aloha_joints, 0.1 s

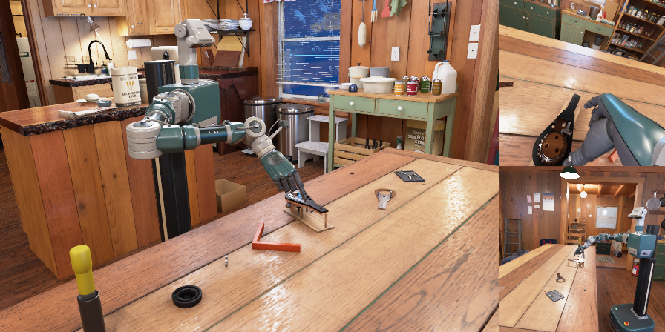R joints 80 64 -84 113 49 -68 97, 580 -225 102, 18 31 -94, 83 -56 -3, 71, tips 15 -12 123, 15 105 123, 6 44 74, -10 40 66, -21 39 59. Torso joints 579. Base. Camera 1038 -1304 558, -47 83 -30, 88 48 -4
[1.391, 1.121, -1.466, 1.974, 0.854, -1.194, 1.700, 0.74, 0.015, -0.012, 0.123, 0.015, 0.105, 0.123, 0.006, 0.044, 0.074, -0.010, 0.040, 0.066, -0.021, 0.039, 0.059, 0.579, 0.000, 0.000, 0.000]

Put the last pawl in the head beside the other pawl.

[1.391, 1.121, -1.466, 1.974, 0.854, -1.194, 1.700, 0.71, 0.015, -0.010, 0.124, 0.015, 0.098, 0.125, 0.006, 0.044, 0.074, -0.010, 0.040, 0.066, -0.021, 0.039, 0.059, 0.579, 0.000, 0.000, 0.000]
